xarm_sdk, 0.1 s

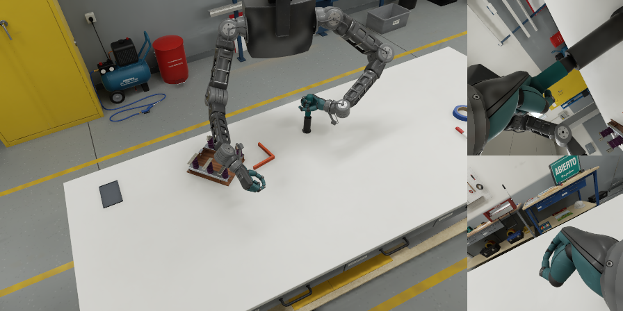R 705 -186 156, 9 85 -52, 99 -14 -5, 0, tips 18 39 106, 19 50 107, 7 44 70, -10 40 62. L 244 59 188, 5 -100 -3, 100 5 4, 0, tips 36 -63 103, 20 -36 69, 6 -35 69, -9 -33 62. Base. Camera 1664 -324 1340, -70 1 -71, 10 99 -8
right.set_servo_cartesian([705.1, -186.0, 155.5, -174.4, -58.4, 77.2])
right.set_gripper_position(0)
right.move_thumb(17.6, 39.1, 105.9)
right.move_index(19.4, 50.2, 107.4)
right.move_middle(6.7, 43.6, 69.6)
right.move_ring(-9.7, 40.4, 62.4)
left.set_servo_cartesian([244.3, 58.7, 188.2, 122.5, 87.3, 35.2])
left.set_gripper_position(0)
left.move_thumb(35.7, -63.2, 103.1)
left.move_index(19.8, -36.3, 69.4)
left.move_middle(5.5, -35.2, 68.7)
left.move_ring(-9.0, -32.6, 62.4)
base.move(0.0, 0.0, 0.0)

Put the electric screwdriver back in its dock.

right.set_servo_cartesian([705.2, -185.9, 155.6, -174.4, -58.4, 77.2])
right.move_thumb(17.4, 39.8, 105.7)
right.move_index(19.4, 49.2, 106.7)
right.move_middle(6.7, 43.7, 69.9)
right.move_ring(-9.7, 40.4, 62.5)
left.set_servo_cartesian([244.3, 58.7, 184.1, 128.9, 87.0, 41.6])
left.move_thumb(34.6, -65.4, 102.0)
left.move_index(21.7, -44.1, 57.1)
left.move_middle(5.4, -46.1, 59.7)
left.move_ring(-10.2, -40.6, 53.6)
